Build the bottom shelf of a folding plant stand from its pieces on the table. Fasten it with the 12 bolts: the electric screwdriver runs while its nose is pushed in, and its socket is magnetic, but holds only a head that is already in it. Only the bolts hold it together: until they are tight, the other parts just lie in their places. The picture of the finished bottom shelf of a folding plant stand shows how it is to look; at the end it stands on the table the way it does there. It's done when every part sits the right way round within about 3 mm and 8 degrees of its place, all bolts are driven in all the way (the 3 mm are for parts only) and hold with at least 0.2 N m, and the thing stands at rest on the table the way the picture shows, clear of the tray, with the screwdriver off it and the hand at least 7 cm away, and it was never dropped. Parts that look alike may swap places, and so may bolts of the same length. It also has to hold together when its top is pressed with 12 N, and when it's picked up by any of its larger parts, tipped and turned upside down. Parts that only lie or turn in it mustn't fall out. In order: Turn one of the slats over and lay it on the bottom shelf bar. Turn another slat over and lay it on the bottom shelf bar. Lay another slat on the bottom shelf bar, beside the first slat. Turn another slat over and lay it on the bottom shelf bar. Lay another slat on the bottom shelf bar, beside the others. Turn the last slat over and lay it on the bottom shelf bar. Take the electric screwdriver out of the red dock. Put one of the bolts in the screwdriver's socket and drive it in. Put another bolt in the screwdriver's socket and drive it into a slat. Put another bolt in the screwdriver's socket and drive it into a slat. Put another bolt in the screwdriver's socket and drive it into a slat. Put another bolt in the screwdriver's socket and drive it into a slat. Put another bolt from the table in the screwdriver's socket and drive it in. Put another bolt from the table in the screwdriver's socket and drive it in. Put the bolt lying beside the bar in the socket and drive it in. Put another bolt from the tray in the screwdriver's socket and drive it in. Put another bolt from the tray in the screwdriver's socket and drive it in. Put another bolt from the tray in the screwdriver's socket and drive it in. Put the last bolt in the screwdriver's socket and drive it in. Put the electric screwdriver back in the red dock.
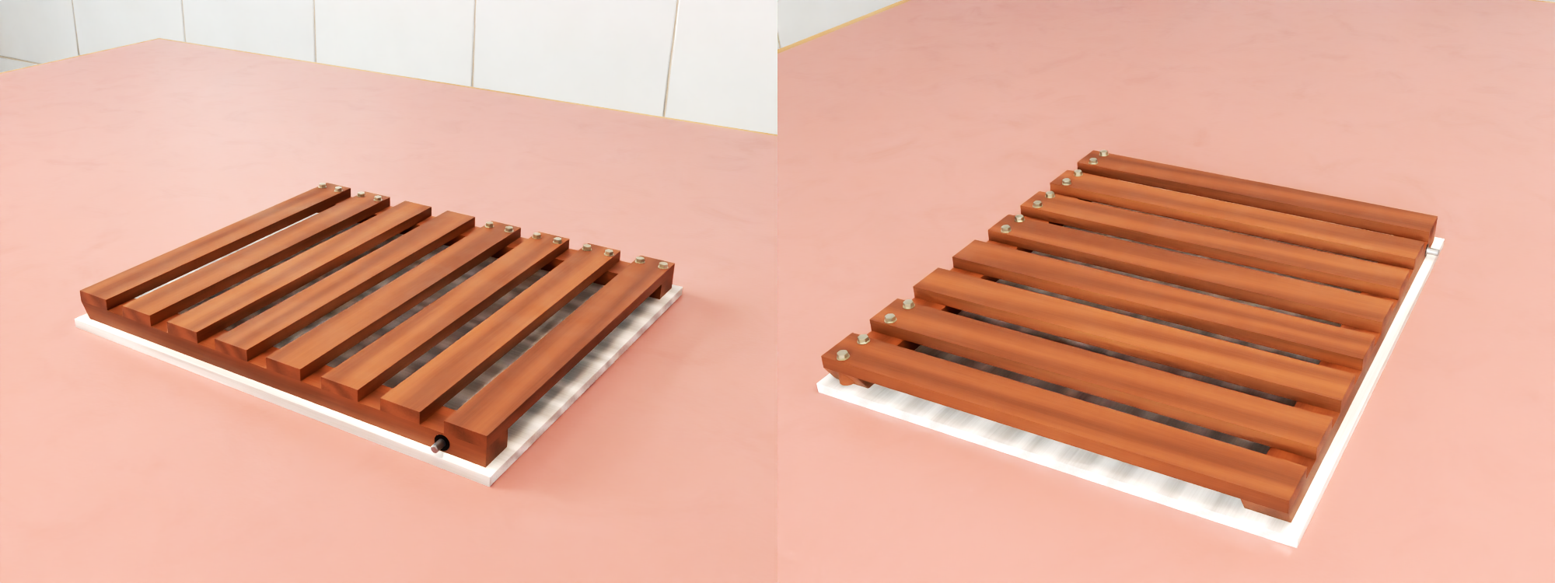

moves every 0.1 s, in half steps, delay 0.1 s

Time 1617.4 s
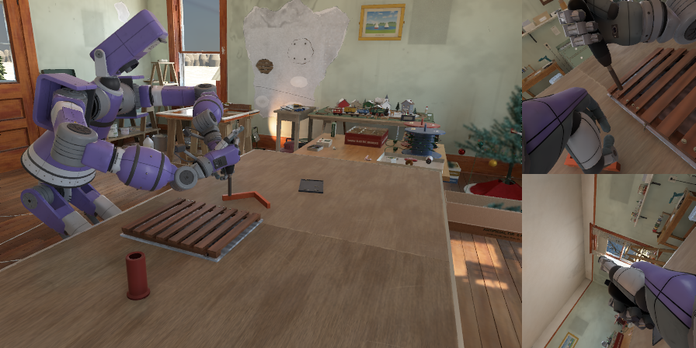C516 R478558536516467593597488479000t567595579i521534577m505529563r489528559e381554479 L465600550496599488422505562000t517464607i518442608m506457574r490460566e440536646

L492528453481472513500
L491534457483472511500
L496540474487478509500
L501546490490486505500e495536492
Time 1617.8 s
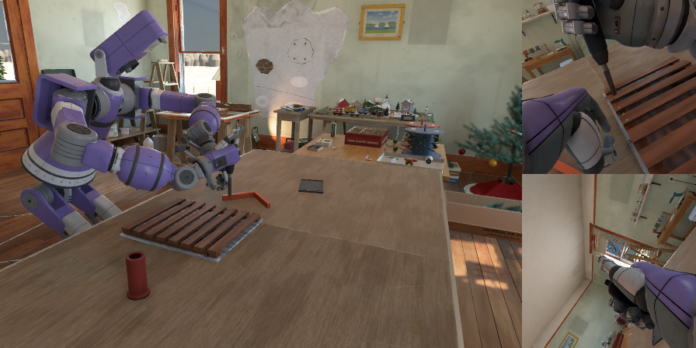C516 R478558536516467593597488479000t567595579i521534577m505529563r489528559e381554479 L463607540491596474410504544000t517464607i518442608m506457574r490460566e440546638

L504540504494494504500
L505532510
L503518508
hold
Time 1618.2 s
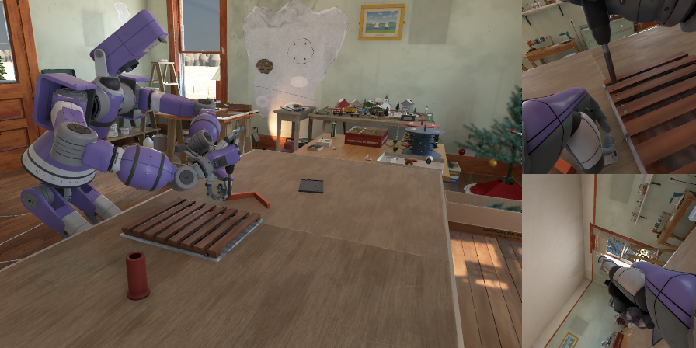C516 R478558536516467593597488479000t567595579i521534577m505529563r489528559e381554479 L464615540490595470408503540000t517464607i518442608m506457574r490460566e439552638

hold
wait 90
L496502494500498500500
L491504483
L491512483
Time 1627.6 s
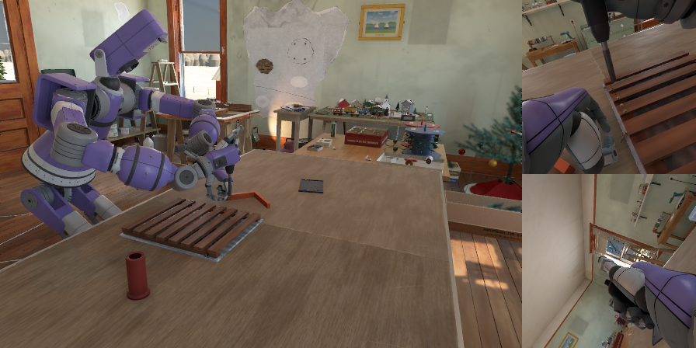C516 R478558536516467593597488479000t567595579i521534577m505529563r489528559e381554479 L463615540490595470408503539000t517464607i518442608m506457574r490460566e438552638

L495520490
L496522494
L496520496
L498516498500500498500
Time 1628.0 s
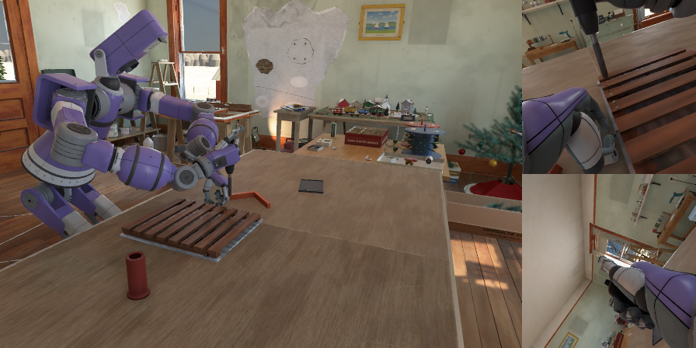C516 R478558536516467593597488479000t567595579i521534577m505529563r489528559e381554479 L462619537490595470408503540000t517464607i518442608m506457574r490460566e438555635

L498510500
L498508500
L500506500
L500504498
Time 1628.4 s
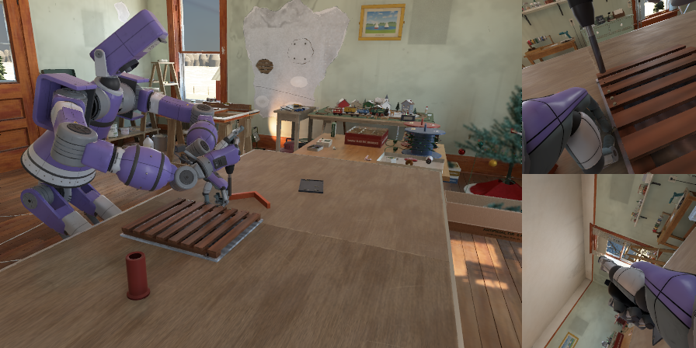C516 R478558536516467593597488479000t567595579i521534577m505529563r489528559e381554479 L462621537491595470408504540000t517464607i518442608m506457574r490460566e437557634

hold
hold
hold
Lt501500500
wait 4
Lt500496500i501505500
hold
Li501505500
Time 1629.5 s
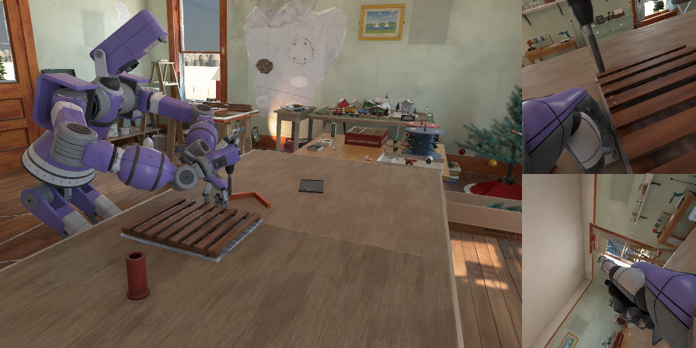C516 R478558536516467593597488479000t567595579i521534577m505529563r489528559e381554479 L462622537491595470408503540000t518463606i519444608m506457574r490460566e437558634

Lt500497500i500504499
Lt500497500i500501500
Lt500500499i500502498
L500500502t500497498i501504497m500500498r500500498
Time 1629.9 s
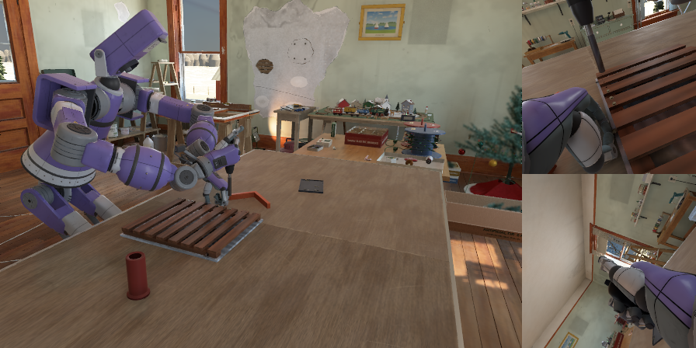C516 R478558536516467593597488479000t567595579i521534577m505529563r489528559e381554479 L462621537491595470408504540000t518460607i519447609m506457574r490460566e437558634

Lt500496497i501506496m501500497r500500497
hold
Lt501495497m500500497r500500497
Lm500500497r500500497
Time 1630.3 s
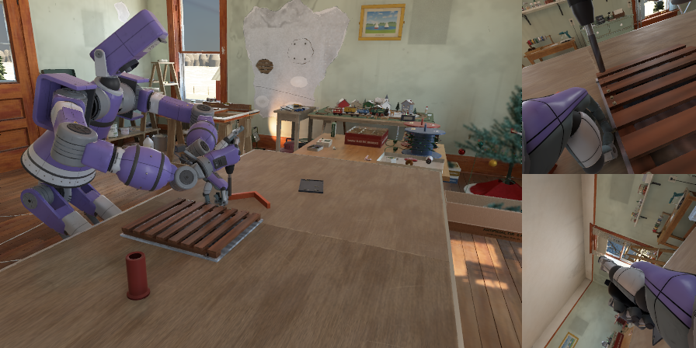C516 R478558536516467593597488479000t567595579i521534577m505529563r489528559e381554479 L462621537491595470408504540000t518461606i519448608m507457571r490460563e437558634

Lm500500497
Lm500500497r500500497
Lm500500497
Lm500500497r500499497
Lm500500497
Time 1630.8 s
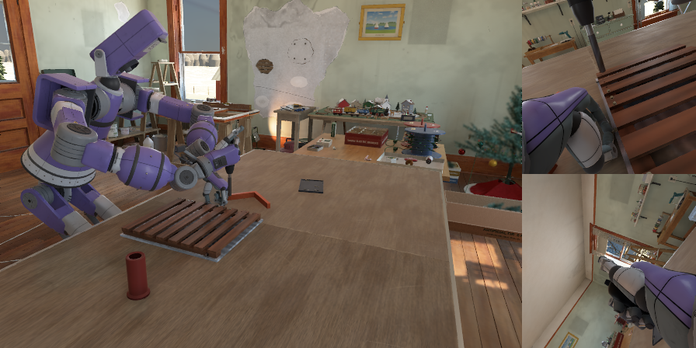C516 R478558536516467593597488479000t567595579i521534577m505529563r489528559e381554479 L462621537491595470408504540000t518460606i519448608m506456567r490460560e437558634

Lr500499498
L500496500m500499498r500499498
L500494500
L500492500m500499499r500499499
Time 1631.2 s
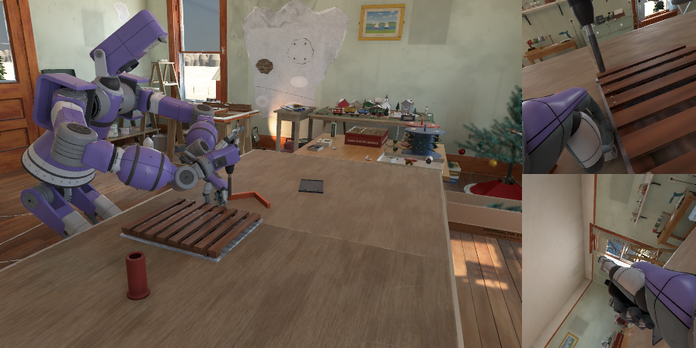C516 R478558536516467593597488479000t567595579i521534577m505529563r489528559e381554479 L462621537491595470408504539000t518460606i519448608m507456564r490458557e437557634

L500492502t500497499i501504499r500499500e502486498
L502492500t500497498i501504498m500500501r500500501
L502494500t500496498i501505498
Lt500494497i500506497
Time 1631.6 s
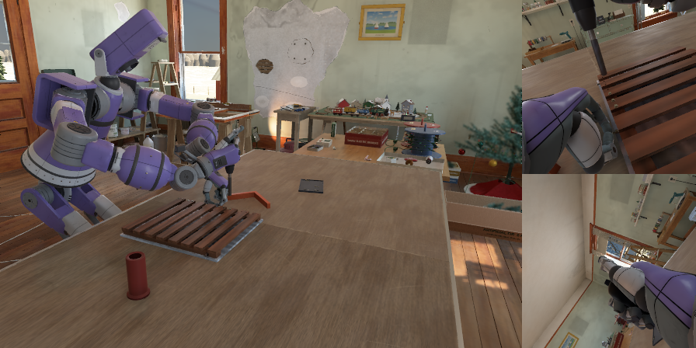C516 R478558536516467593597488479000t567595579i521534577m505529563r489528559e381553479 L462619537491595470408504539000t518460606i520448608m507455563r490457556e437555634

Lr500499499
Lm500500499
hold
hold
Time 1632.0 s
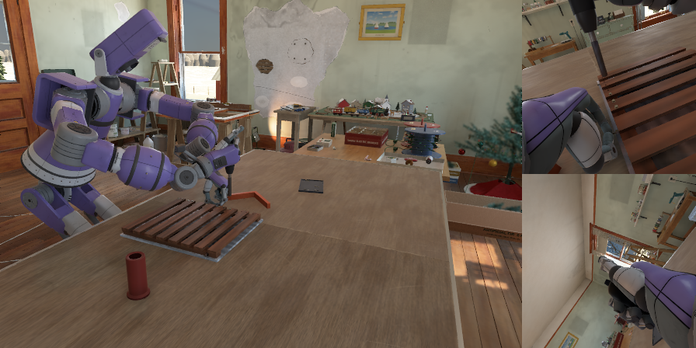C516 R478558536516467593597488479000t567595579i521534577m505529563r489528559e381554479 L462619537491595470408504540000t518461606i519448608m507455564r490457556e438555634

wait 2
L498500504500498500500
L495498516502494500500
L488496529502488500500
L477494540502480502500
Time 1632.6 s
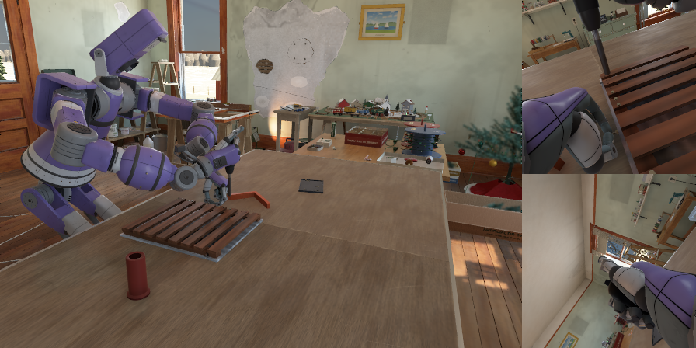C516 R478558536516467593597488479000t567595579i521534577m505529563r489528559e381554479 L462619540492595471407503536000t518461606i519449608m507455563r490457556e438555635

L466496548502472502500
L458498553502466502500
L456498553502464502500e499510518
L458498553504464500500
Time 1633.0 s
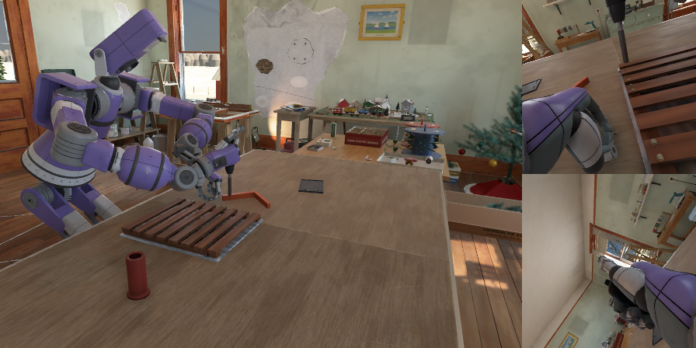C516 R478558536516467593597488479000t567595579i521534577m505529563r489528559e381554479 L454618550497595470401502516000t517461606i519449608m507455563r490457556e437557642

L466498554504464500500
L478498550504462502500
L494500552504462502500
L510502551504464502500e497504510
